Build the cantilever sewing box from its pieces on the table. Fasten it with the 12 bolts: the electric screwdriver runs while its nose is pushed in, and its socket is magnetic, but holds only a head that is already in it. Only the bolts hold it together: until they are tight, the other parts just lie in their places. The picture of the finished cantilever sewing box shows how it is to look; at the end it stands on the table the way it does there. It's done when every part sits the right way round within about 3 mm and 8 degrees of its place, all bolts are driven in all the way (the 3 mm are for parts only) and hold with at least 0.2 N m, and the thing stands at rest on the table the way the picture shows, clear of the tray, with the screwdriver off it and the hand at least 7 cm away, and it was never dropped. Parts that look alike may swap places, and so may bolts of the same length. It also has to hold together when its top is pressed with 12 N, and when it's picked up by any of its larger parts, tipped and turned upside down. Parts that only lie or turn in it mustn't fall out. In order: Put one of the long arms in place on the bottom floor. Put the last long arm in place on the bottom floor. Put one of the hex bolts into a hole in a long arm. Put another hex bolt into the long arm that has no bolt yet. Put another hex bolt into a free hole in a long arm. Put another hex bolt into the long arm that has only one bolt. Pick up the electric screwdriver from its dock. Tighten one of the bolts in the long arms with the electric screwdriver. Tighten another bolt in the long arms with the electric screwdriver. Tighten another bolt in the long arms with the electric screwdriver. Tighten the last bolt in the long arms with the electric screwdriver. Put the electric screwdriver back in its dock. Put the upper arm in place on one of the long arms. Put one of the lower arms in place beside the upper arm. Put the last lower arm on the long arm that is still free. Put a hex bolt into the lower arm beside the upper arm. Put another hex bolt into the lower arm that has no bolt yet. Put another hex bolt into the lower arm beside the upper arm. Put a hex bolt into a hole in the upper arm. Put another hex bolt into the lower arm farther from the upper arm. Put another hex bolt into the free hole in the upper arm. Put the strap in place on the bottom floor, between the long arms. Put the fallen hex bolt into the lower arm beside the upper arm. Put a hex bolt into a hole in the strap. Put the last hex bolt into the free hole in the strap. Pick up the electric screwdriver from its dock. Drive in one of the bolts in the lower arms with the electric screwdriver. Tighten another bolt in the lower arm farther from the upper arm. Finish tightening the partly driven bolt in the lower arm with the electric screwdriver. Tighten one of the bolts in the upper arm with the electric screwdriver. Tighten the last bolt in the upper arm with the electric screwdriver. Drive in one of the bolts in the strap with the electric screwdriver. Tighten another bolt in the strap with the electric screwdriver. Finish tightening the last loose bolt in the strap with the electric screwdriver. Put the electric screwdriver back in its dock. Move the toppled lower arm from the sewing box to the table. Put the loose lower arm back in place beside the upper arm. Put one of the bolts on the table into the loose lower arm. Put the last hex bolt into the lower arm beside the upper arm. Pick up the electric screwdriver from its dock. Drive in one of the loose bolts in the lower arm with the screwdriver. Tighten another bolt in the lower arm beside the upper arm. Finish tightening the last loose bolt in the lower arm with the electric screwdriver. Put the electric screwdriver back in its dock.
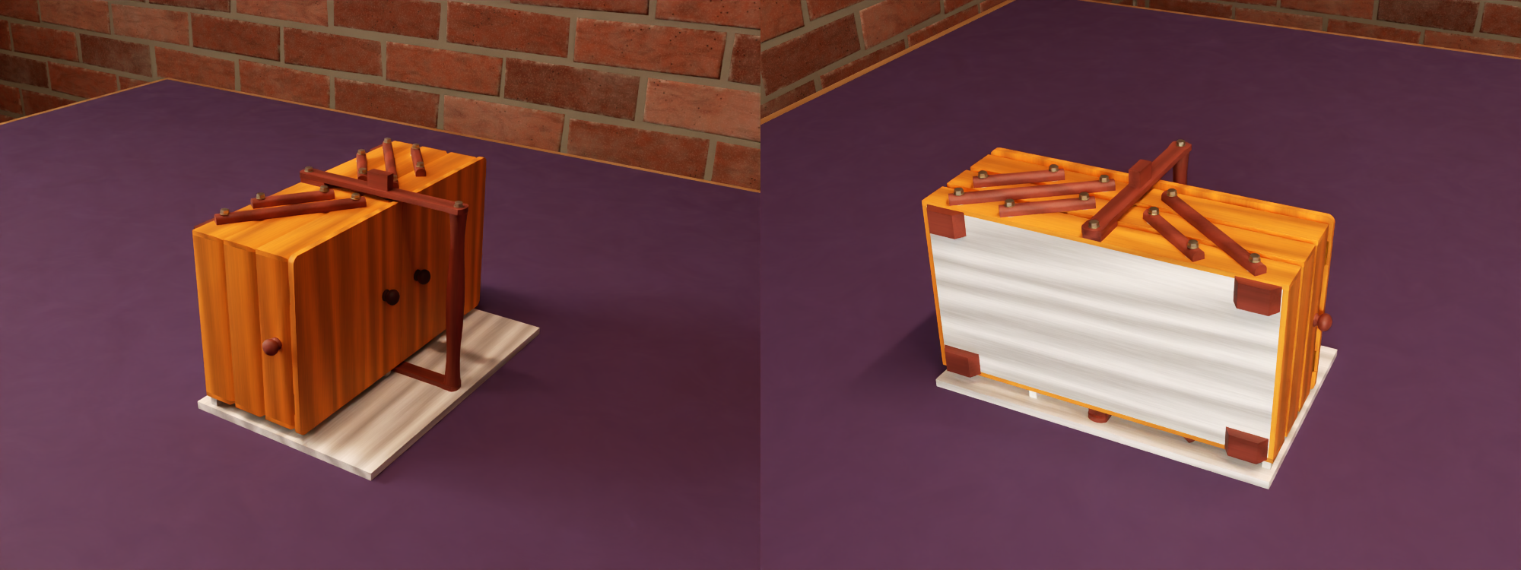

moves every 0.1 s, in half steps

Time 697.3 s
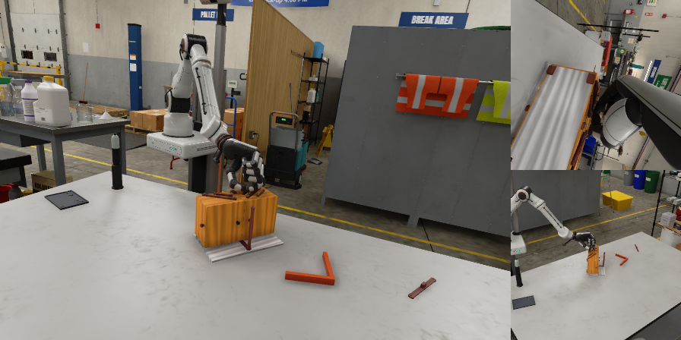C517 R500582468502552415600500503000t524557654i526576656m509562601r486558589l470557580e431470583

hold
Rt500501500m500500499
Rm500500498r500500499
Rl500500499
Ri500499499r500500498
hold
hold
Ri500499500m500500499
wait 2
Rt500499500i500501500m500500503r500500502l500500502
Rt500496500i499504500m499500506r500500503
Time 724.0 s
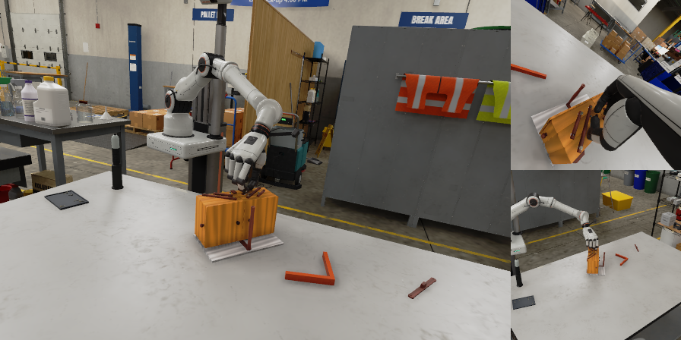C517 R501584471496600493454492412001t524551654i526583657m509562605r486557594l470555585e451487581

hold
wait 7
R498500501
R499504502
R499506502
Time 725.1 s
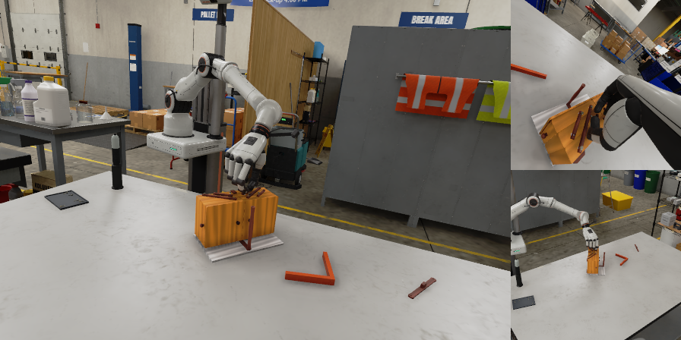C517 R501584471496600493454492412001t524551654i526583657m509562605r486557594l470555585e451487581

R499506504
R499506504
R499506502
R498504501
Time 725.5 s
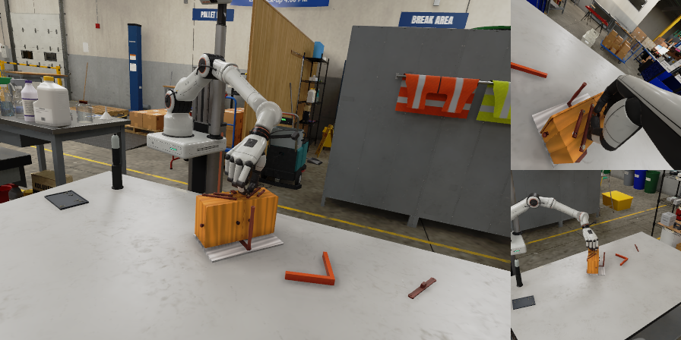C517 R501586471496600493454492412001t524551654i526583657m509562605r486557594l470555585e451488581

R498504501
R498504501
hold
Rt501499501
hold
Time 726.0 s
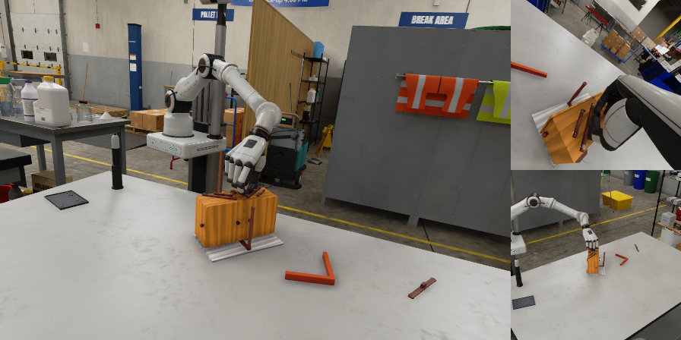C517 R501587471496600493454493412000t524551654i526583657m509562605r486557594l470555585e451488581

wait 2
Rt502499501
R499502502
hold
Rt502498501
hold
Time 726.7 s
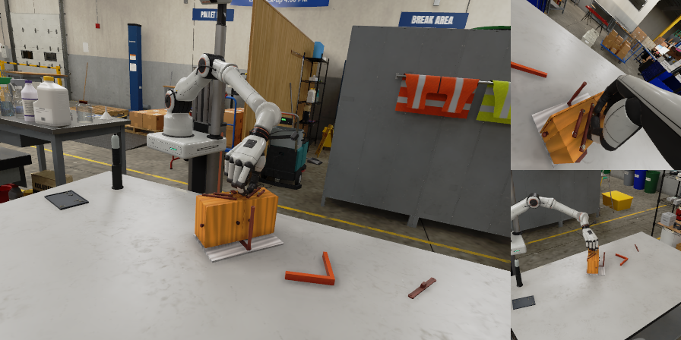C517 R501587471496600493454493412001t524551654i526583657m509562605r486557594l470555585e451488581

hold
hold
Rt501502501i500497500
Rt500504501i500495500
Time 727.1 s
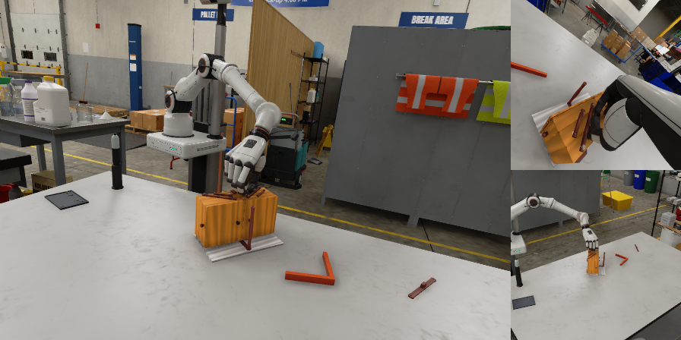C517 R501587471496600493454493412000t524551654i526582657m509562605r486557594l470555585e451488581

Ri500495500
Rt501504500i501495500
Rt501504500i501495500
hold
